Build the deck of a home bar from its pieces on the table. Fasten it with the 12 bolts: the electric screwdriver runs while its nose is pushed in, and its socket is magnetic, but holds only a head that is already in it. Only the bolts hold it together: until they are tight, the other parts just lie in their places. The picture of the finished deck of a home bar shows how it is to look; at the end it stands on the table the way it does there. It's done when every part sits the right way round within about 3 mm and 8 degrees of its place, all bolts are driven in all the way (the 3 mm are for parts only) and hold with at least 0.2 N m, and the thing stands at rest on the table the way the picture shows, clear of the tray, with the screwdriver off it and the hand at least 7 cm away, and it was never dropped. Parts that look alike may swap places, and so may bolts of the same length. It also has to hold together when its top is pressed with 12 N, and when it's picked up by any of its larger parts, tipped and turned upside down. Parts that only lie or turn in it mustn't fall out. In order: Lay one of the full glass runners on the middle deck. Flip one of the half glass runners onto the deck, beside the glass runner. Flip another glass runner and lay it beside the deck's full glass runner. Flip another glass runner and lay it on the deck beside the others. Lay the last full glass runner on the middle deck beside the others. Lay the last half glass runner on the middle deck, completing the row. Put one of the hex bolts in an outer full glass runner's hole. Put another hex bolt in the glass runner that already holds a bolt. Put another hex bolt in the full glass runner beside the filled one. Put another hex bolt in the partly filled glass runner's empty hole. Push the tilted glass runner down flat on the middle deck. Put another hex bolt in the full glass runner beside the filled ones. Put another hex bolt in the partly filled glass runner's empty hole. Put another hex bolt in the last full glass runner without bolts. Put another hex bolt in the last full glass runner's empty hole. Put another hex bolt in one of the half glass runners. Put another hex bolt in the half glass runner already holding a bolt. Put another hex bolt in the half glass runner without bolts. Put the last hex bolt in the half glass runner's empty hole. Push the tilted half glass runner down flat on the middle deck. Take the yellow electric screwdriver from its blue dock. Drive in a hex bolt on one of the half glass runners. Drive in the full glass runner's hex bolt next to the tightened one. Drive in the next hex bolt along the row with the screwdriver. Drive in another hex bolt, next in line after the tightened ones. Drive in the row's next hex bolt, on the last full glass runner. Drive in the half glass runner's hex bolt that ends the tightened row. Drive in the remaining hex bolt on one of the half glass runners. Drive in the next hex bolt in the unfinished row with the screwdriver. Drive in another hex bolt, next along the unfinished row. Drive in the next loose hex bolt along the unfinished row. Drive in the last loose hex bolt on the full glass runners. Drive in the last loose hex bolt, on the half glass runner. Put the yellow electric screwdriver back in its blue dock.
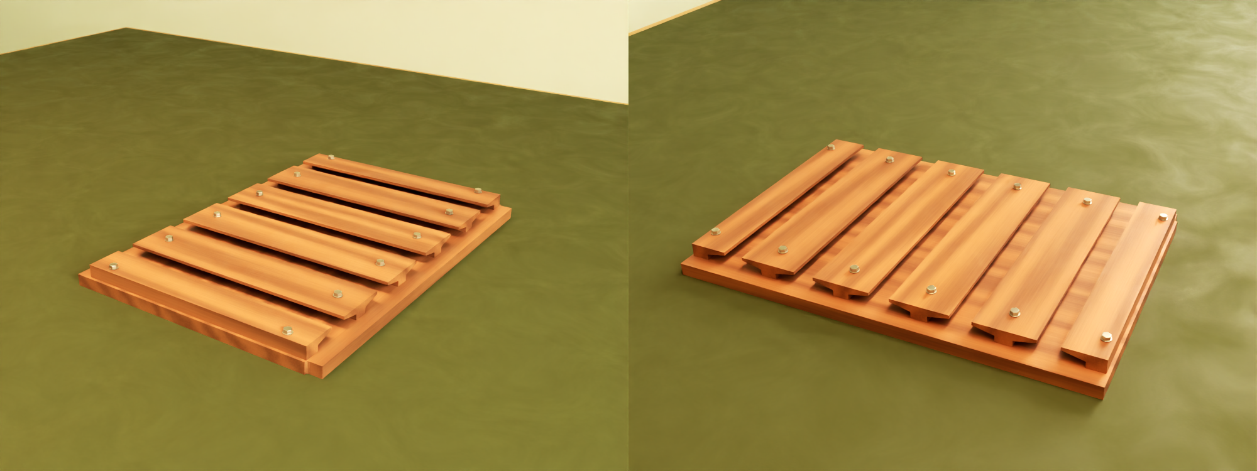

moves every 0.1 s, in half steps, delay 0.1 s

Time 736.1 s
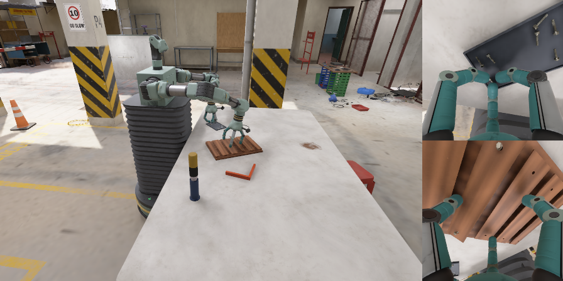C527 R534663562479598493407478470110t500436647i554531647m446531647e493574532 L502668653500600500562500422012t500514633i512493633m488493633e503598722

R498490500
R498488498t500501499
R498486500
R498486500
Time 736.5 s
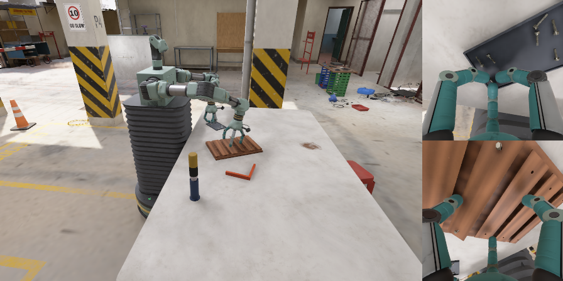C527 R534662562479597493407478470110t500437647i554531647m446531647e493573532 L502668653500600500562500422012t500514633i512493633m488493633e503598722

R498486500
R498484500
R496482500
R494476502
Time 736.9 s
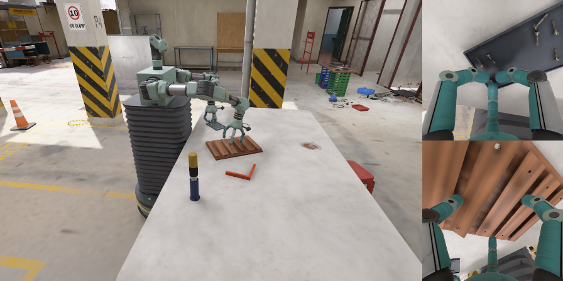C527 R535660562479597493407478470109t500437647i554531647m446531647e492572532 L502668653500600500562500422012t500514633i512493633m488493633e503598722

R492472506
R488468512
R481472525
R470478545
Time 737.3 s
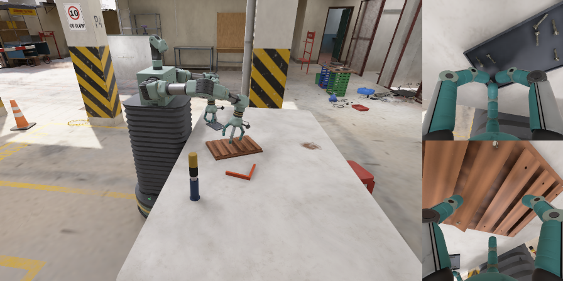C527 R534656563479598493407478470109t500437647i554531647m446531647e492569532 L502668653500600500562500422012t500514633i512493633m488493633e503598722

R462486565
R453490576
R451492582
R451494580
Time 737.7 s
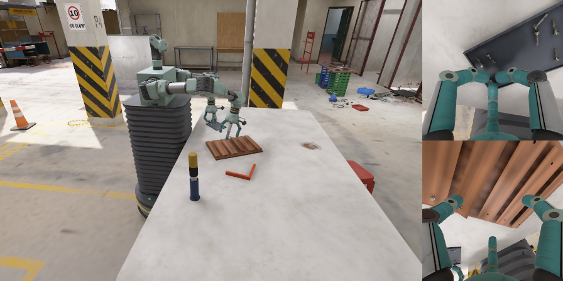C527 R528654572479598493407478470109t500437647i554531647m446531647e492567533 L502668653500600500562500422012t500514633i512493633m488493633e503598722

R455500568
R466510551
R475518535502500500500
R485522523
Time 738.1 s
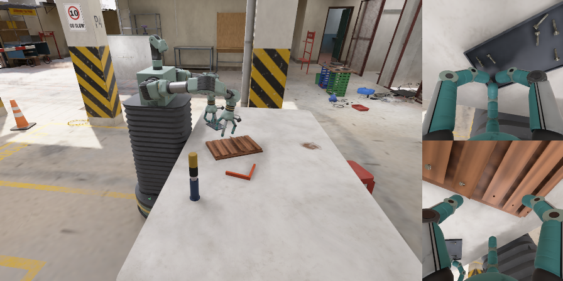C527 R522655582479597492407478470109t500437647i554531647m446531647e494566537 L502668653500600500562500422012t500514633i512493633m488493633e503598722

R489522514
R494520508
R496520502
R498518500
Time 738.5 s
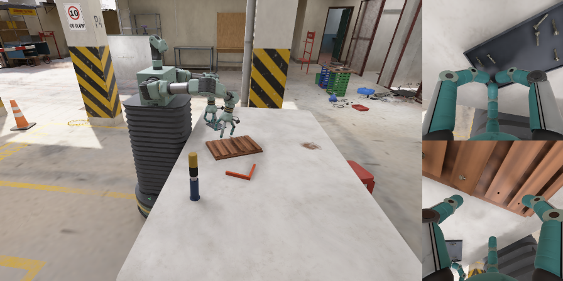C527 R521658584479598493407478470109t500437647i554531647m446531647e494569538 L502668653500600500562500422012t500514633i512493633m488493633e503598722

R498518498
R498516498
R498516498
R498514498
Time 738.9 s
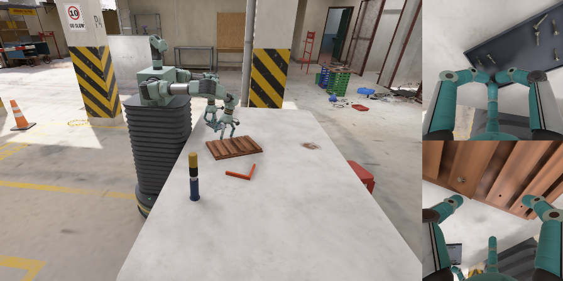C527 R521662584479598493407478470109t500437647i554531647m446531647e495571539 L502668653500600500562500422012t500514633i512493633m488493633e503598722

R498510500
hold
hold
hold
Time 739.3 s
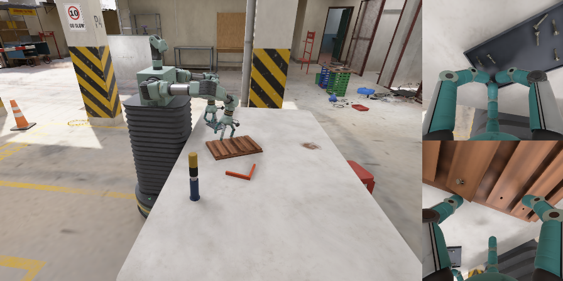C527 R521663584479598493407478470109t500437647i554531647m446531647e495573539 L502668653500600500562500422012t500514633i512493633m488493633e503598722

hold
hold
hold
hold
hold
hold
hold
hold
hold
hold
Rt500499501
hold
Rt500499500
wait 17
Rt500499499
hold
hold
hold
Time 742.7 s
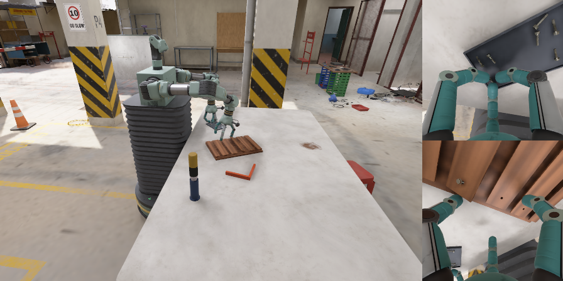C527 R521663584479598493407478470110t500436646i554531647m446531647e495573539 L502668653500600500562500422012t500514633i512493633m488493633e503598722

Rt500501501
hold
hold
hold
hold
hold
hold
hold
hold
Rt500501500
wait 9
R498498498
hold
R498500496
hold
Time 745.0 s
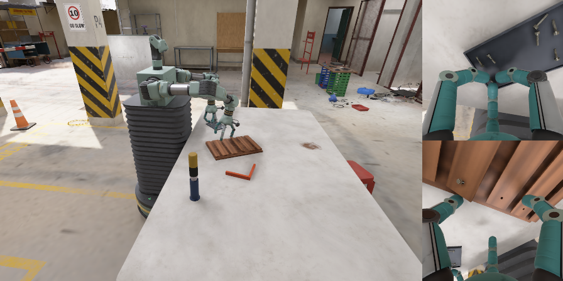C527 R521663584479598493407478470109t500437647i554531647m446531647e495573539 L502668653500600500562500422012t500514633i512493633m488493633e503598722

R498498494
R498498494
R498498494
R500498494
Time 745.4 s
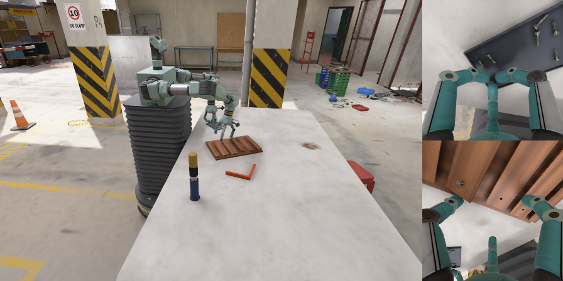C527 R521663584479598493407478470109t500437647i554531647m446531647e495573538 L502668653500600500562500422012t500514633i512493633m488493633e503598722

R500498494
Rt500499500
R498498494
hold
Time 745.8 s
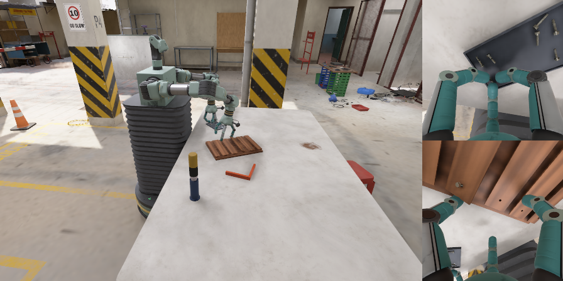C527 R522663583479598493407478470109t500438647i554531647m446531647e495573538 L502668653500600500562500422012t500514633i512493633m488493633e503598722

hold
R498498496
hold
hold
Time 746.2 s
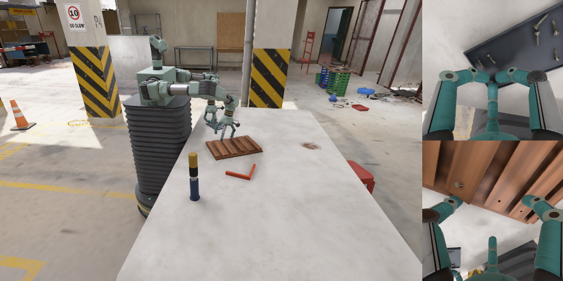C527 R522663583479598493407478470110t500437647i554531647m446531647e495573538 L502668653500600500562500422012t500514633i512493633m488493633e503598722

hold
hold
hold
hold
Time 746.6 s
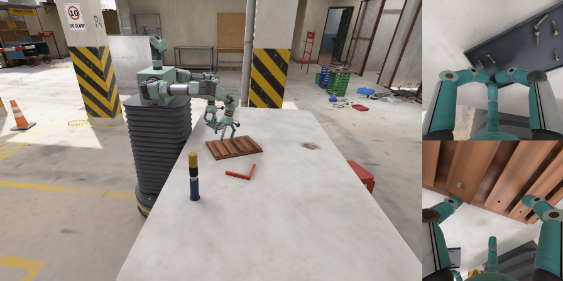C527 R522663582479598493407478470110t500437647i554531647m446531647e495573538 L502668653500600500562500422012t500514633i512493633m488493633e503598722

hold
hold
hold
hold
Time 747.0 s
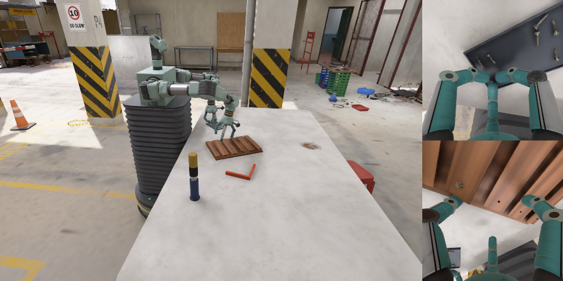C527 R522663582479598493407478470110t500437647i554531647m446531647e495573538 L502668653500600500562500422012t500514633i512493633m488493633e503598722

hold
hold
hold
hold
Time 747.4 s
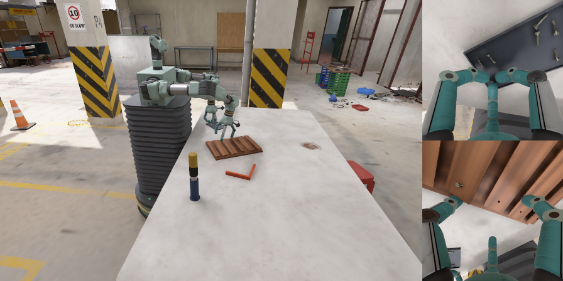C527 R522663582479598493407478470110t500437647i554531647m446531647e495573538 L502668653500600500562500422012t500514633i512493633m488493633e503598722

hold
hold
hold
hold
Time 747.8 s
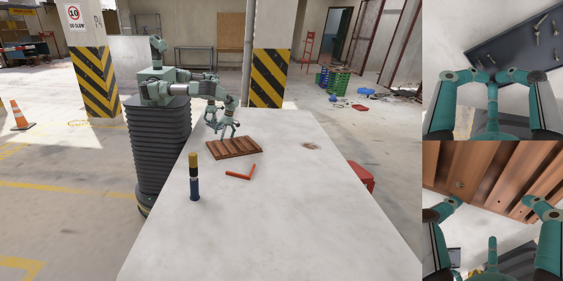C527 R522663582479598493407478470110t500437647i554531647m446531647e495573538 L502668653500600500562500422012t500514633i512493633m488493633e503598722

hold
Rt500500499
hold
hold
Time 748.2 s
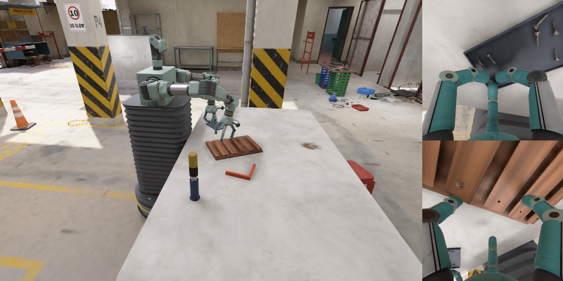C527 R522663582479598493407478470110t500437646i554531647m446531647e495573538 L502668653500600500562500422012t500514633i512493633m488493633e503598722

Rt500500501
Rt500500501
hold
hold
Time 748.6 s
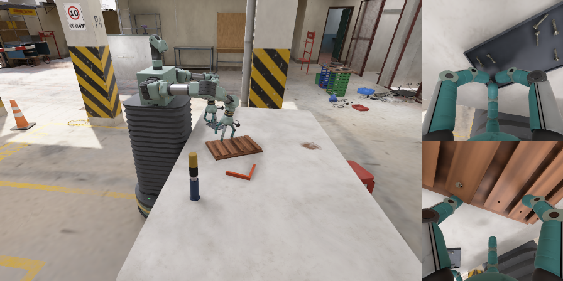C527 R522663582479598493407478470110t500437647i554531647m446531647e495573538 L502668653500600500562500422012t500514633i512493633m488493633e503598722

hold
hold
hold
hold
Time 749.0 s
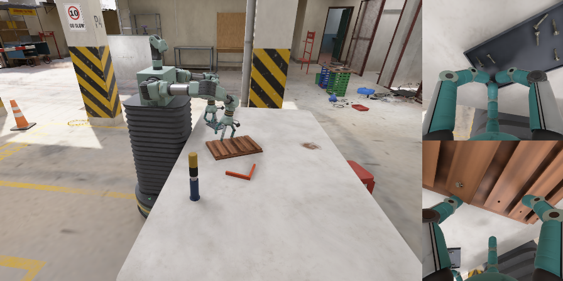C527 R522663582479598493407478470110t500437647i554531647m446531647e495573538 L502668653500600500562500422012t500514633i512493633m488493633e503598722

hold
hold
hold
hold
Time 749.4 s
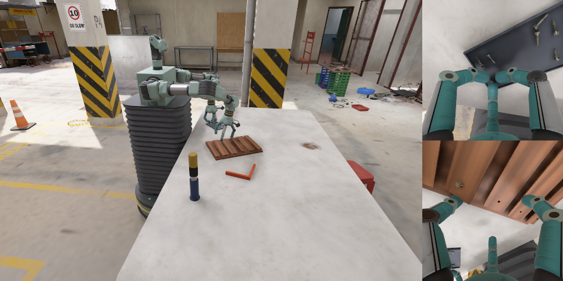C527 R522663582479598493407478470110t500437647i554531647m446531647e495573538 L502668653500600500562500422012t500514633i512493633m488493633e503598722

hold
hold
hold
hold
